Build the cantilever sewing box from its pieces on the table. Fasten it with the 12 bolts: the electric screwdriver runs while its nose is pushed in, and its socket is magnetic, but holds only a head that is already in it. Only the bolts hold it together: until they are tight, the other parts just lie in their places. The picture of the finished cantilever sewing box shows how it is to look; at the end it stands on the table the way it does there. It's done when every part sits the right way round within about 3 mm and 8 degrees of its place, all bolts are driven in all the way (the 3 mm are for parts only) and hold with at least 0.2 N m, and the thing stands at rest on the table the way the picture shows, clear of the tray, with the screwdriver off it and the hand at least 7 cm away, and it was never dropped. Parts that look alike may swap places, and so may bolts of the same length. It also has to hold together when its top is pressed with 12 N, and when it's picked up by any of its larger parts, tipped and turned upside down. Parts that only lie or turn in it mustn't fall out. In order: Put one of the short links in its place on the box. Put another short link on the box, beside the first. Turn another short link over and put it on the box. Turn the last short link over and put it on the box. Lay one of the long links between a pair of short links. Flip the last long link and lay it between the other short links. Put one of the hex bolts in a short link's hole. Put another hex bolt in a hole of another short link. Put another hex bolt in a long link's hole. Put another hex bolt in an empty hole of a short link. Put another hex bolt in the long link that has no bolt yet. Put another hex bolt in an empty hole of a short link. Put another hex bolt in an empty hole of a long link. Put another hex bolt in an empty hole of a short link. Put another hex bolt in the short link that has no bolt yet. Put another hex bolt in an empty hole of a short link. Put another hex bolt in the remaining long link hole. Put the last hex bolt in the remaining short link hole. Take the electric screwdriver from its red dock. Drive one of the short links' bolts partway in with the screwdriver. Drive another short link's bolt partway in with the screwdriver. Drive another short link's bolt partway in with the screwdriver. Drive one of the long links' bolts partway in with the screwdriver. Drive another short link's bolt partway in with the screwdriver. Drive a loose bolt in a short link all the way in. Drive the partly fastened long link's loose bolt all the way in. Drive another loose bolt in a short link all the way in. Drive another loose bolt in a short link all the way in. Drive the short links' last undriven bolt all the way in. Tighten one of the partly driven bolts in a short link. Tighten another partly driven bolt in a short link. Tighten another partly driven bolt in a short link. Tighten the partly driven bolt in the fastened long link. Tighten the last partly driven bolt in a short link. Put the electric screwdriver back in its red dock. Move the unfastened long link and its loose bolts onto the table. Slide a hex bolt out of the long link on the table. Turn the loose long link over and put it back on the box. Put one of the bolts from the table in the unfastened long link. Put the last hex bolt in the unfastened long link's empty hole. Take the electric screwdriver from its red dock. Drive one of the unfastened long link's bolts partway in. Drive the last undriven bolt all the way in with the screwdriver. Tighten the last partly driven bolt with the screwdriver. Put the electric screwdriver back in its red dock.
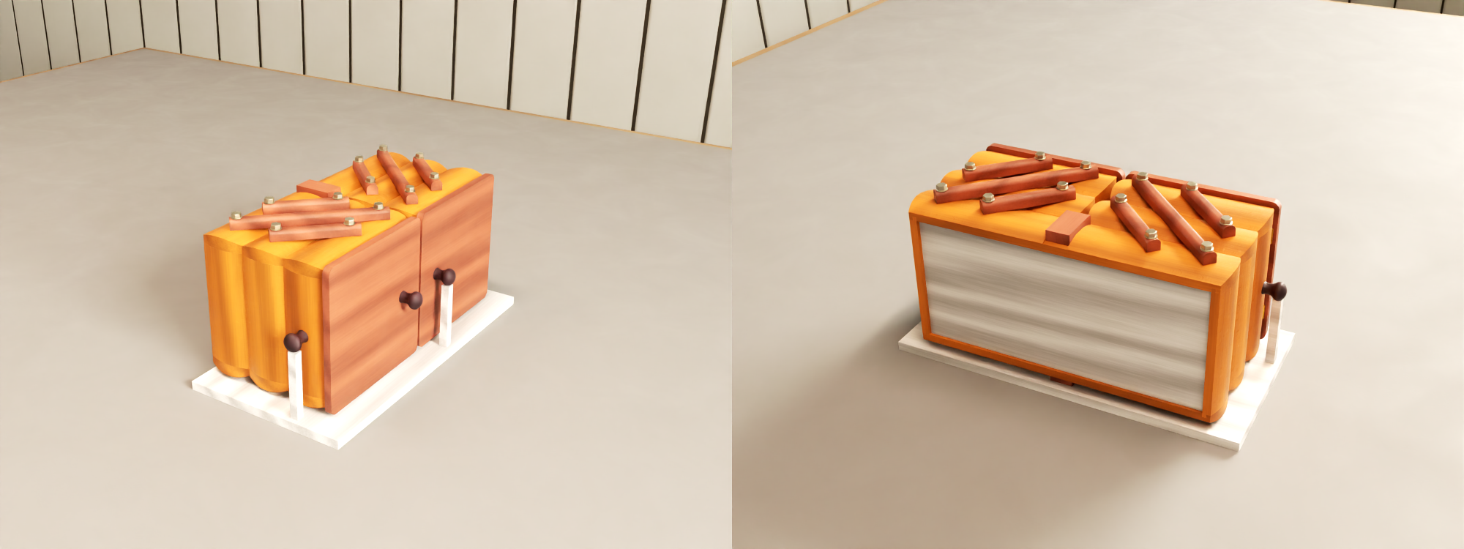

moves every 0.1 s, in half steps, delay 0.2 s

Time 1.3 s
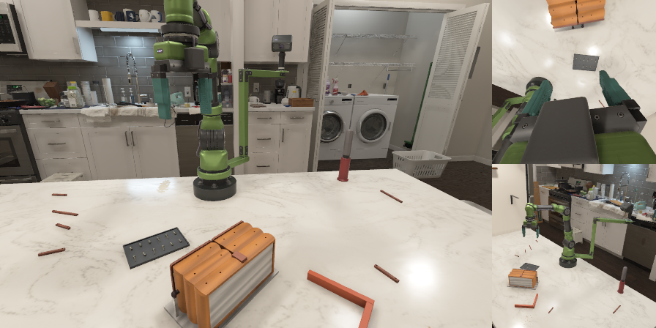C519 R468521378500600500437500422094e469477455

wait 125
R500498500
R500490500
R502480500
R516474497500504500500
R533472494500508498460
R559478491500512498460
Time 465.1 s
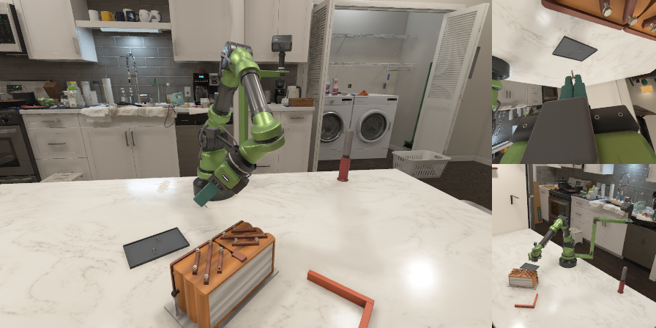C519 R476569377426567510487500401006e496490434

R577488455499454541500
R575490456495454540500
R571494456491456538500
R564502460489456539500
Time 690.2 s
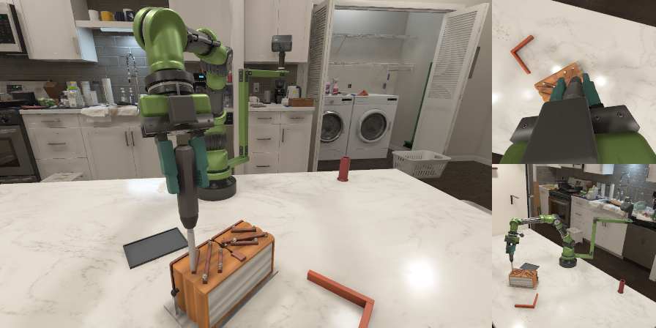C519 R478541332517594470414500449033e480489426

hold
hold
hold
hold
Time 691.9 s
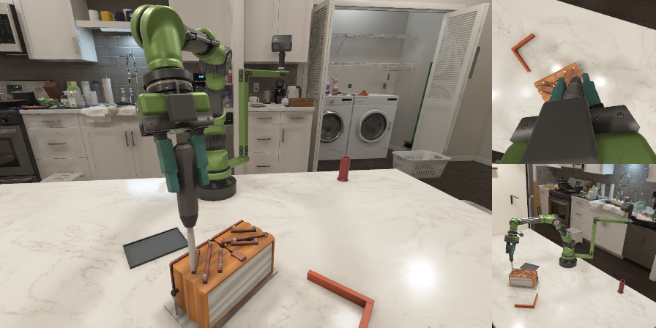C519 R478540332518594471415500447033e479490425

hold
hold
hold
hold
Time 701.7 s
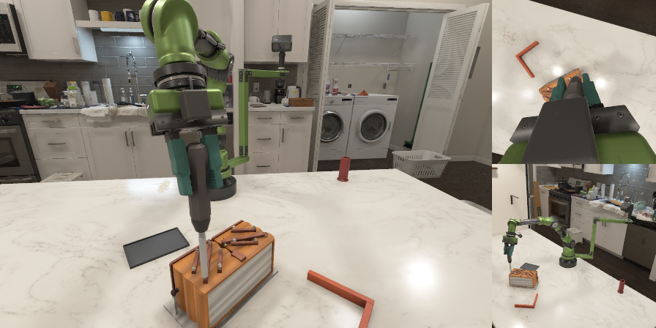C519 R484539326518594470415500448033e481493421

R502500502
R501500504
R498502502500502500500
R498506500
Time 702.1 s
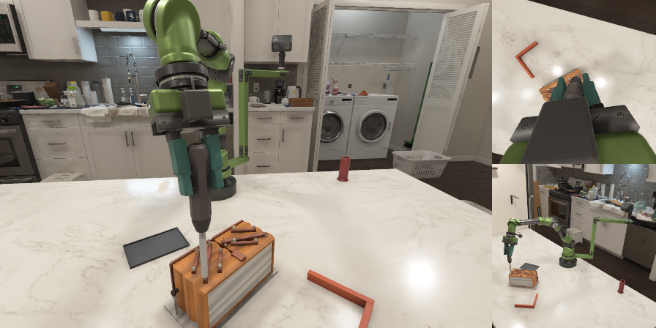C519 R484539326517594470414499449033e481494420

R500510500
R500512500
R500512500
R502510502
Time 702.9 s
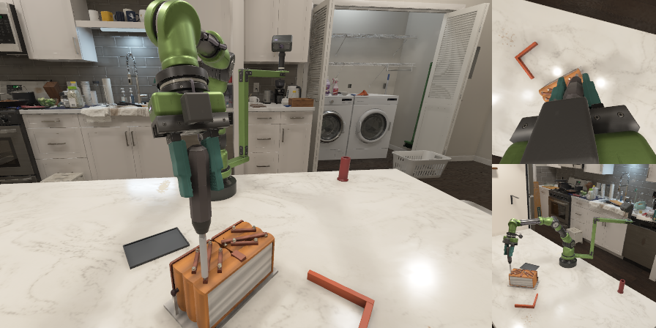C519 R484540327517594469414499450033e481493421

hold
R500508500
hold
R500510500
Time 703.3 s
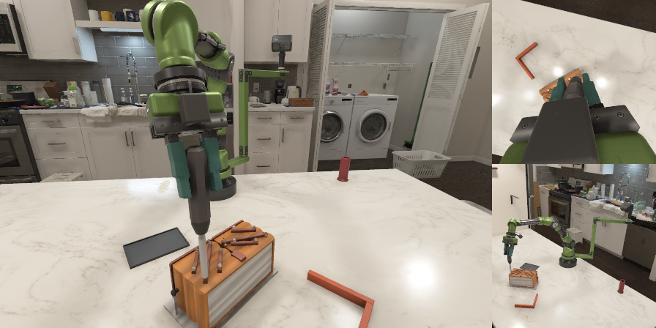C519 R484540326518594470413500450033e481493421

hold
hold
hold
hold
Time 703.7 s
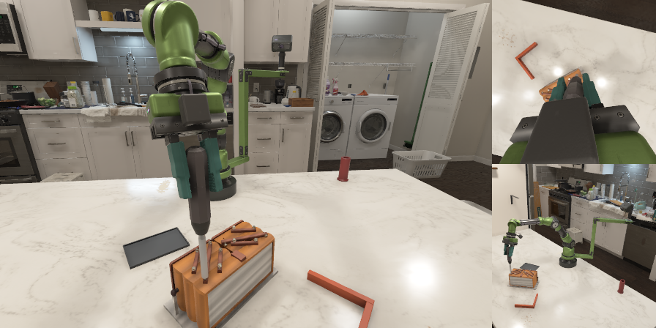C519 R484540326517594470413500450033e481493421

hold
R502510500
hold
hold
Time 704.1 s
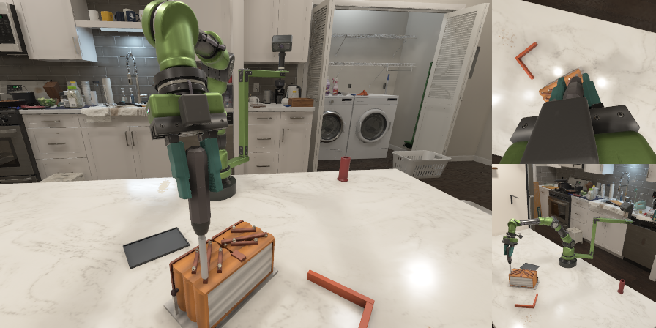C519 R484540326517594470413500450033e481493421

hold
hold
hold
hold
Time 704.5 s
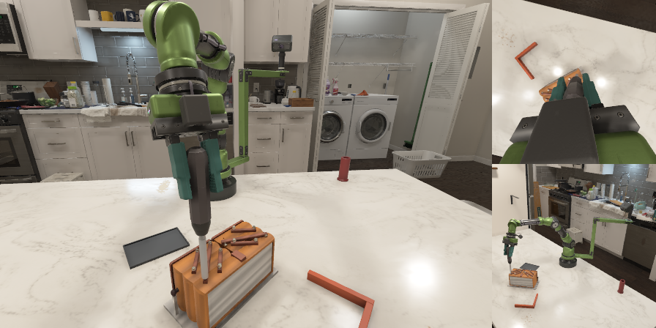C519 R484540326517594470413500450033e481493421

hold
hold
hold
R500510502
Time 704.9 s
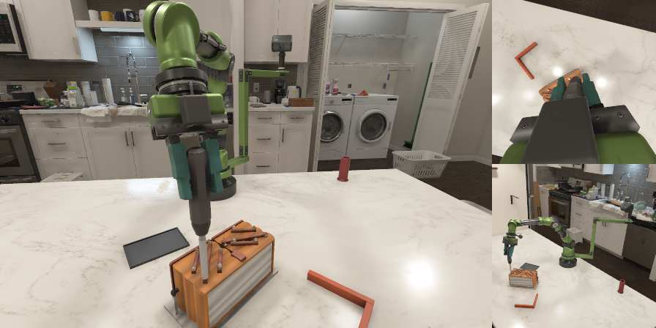C519 R484540326517594470413500450033e481493421

hold
R500508500
hold
hold
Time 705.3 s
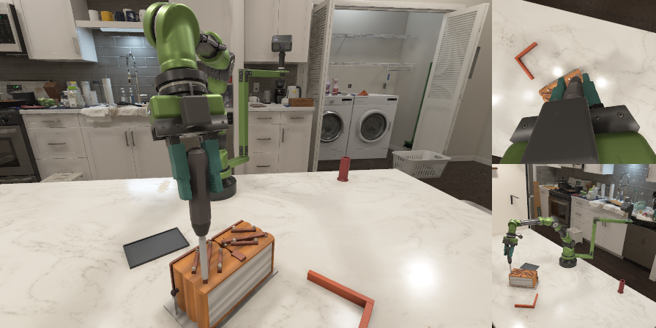C519 R484541327517594470413500450033e481493421

hold
R502510500
hold
hold
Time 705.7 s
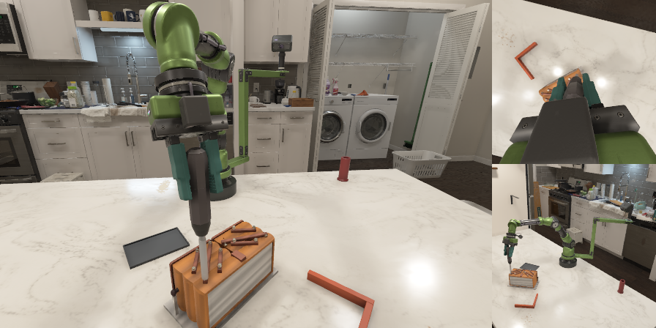C519 R484541326517594470413500450033e481493421

hold
hold
R500508500
hold
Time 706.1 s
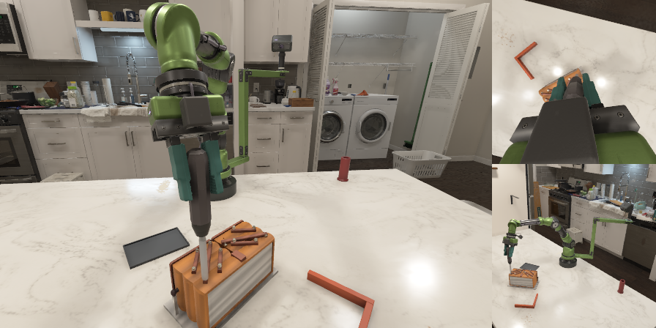C519 R484541326517594470413500450033e481493421

hold
hold
hold
R500510500
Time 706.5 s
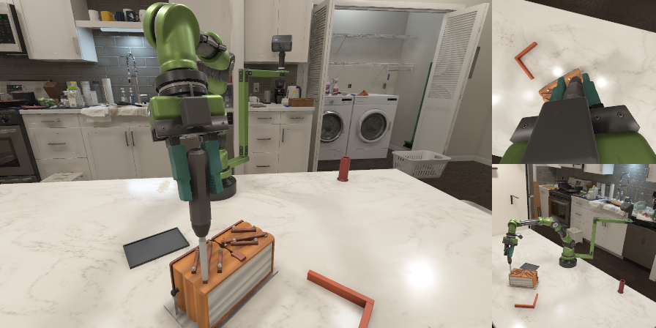C519 R484541326517594470414500450033e481493421

hold
hold
hold
hold
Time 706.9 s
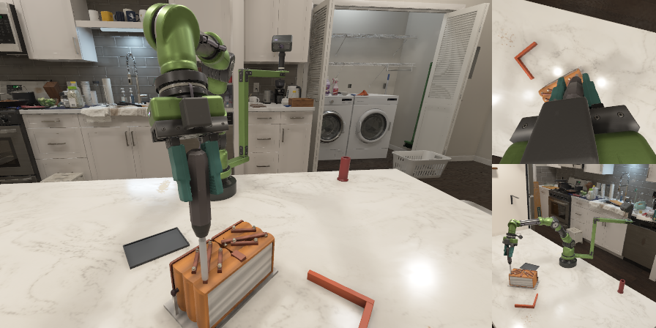C519 R484541326517594470413500450033e481493421

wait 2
R502504500
R500500500
R500498500500496502500
R500500502500492500500
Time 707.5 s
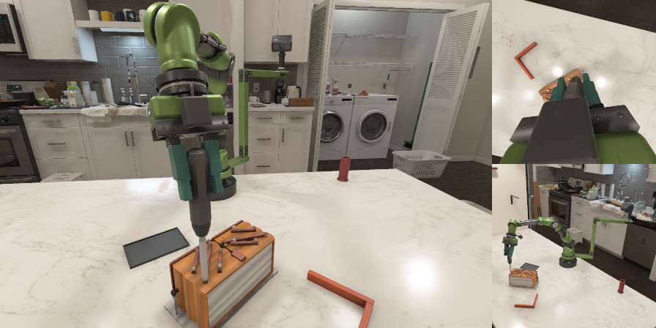C519 R484541326517594470413500450033e481493421

R500496502500492500500
R502488500
R502486500
hold
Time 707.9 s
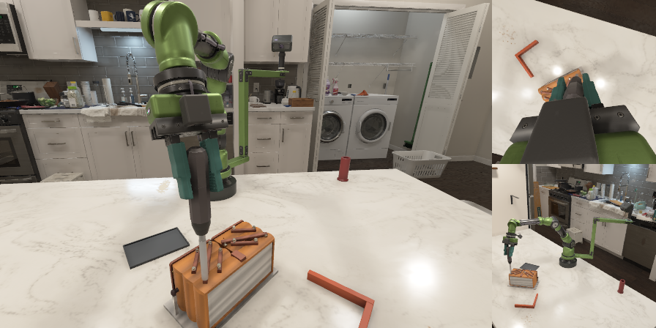C519 R484540327518594471416500446033e481493421

hold
hold
hold
hold
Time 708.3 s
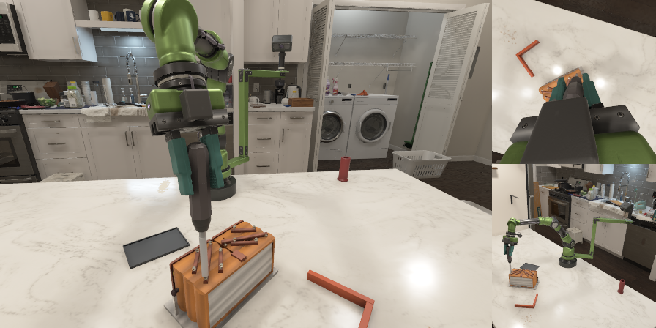C519 R484539326518594471416500446033e481493420

hold
hold
hold
hold
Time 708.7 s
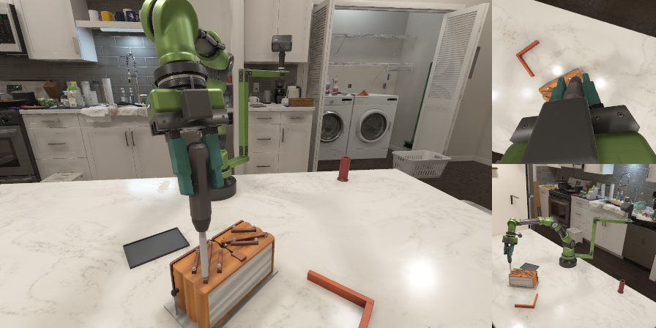C519 R484539326518594471416500446033e481493420

hold
hold
hold
hold
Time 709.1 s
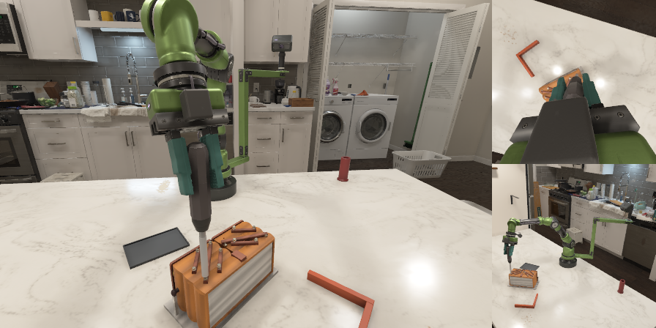C519 R484539326518594471416500446033e481493420

hold
hold
hold
hold
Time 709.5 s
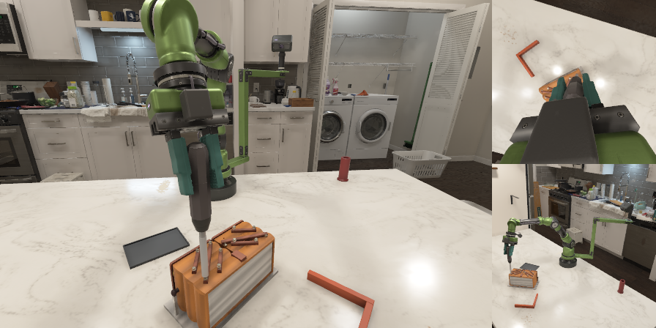C519 R484539326518594471416500446033e481493420

hold
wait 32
R500496500
R500492500
R503488504502500500500
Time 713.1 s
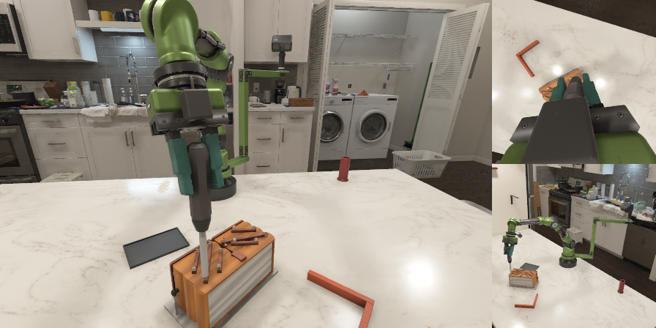C519 R484539326518594471416500446033e481493420

R511484516504500497500
R517488523503500493500
R516496521
R511504514501500496500
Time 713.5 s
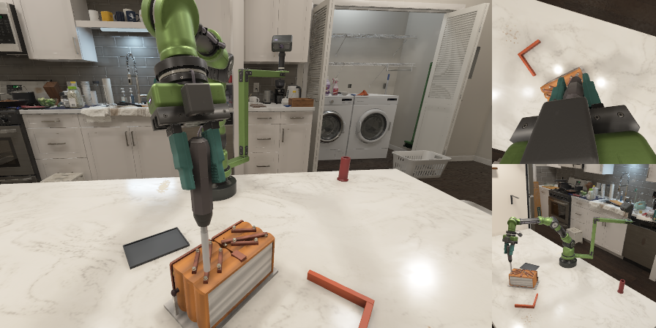C519 R485537328519594472416501446033e481493421

R503504508
R499504504
hold
R500502500
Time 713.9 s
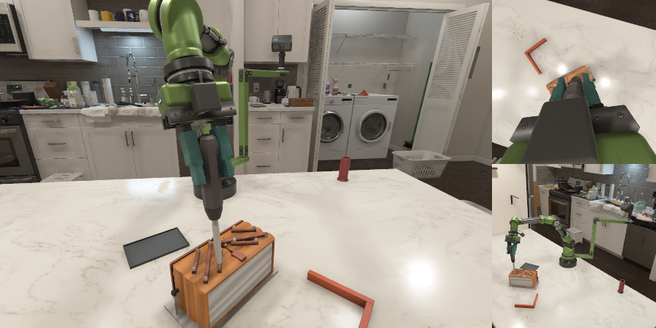C519 R488537331522594473416504446033e481491424

hold
R500502498
R500500500
hold
